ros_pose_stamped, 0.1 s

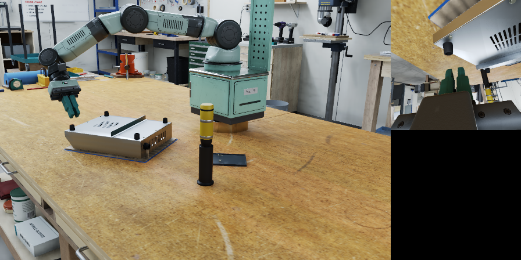R 608 -109 890, -1 69 -72, -100 -3 -1, 9. Camera 1094 1133 1217, -61 -74 -29, -78 63 1
pose: {position: {x: 0.6081, y: -0.1094, z: 0.8896}, orientation: {x: -0.666, y: 0.646, z: 0.265, w: 0.263}}
gripper: {position: 0.0092}

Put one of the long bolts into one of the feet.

pose: {position: {x: 0.6016, y: -0.0890, z: 0.8971}, orientation: {x: -0.747, y: 0.566, z: 0.277, w: 0.212}}
gripper: {position: 0.0096}
